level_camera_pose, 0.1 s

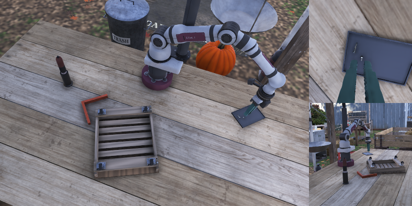R 523 932 589, -10 99 -4, 85 11 51, 11. Camera 986, 6 83 56, 100 -7 0
R631733397490599496585511551011

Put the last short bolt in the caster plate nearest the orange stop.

R632733397491599494585511552011
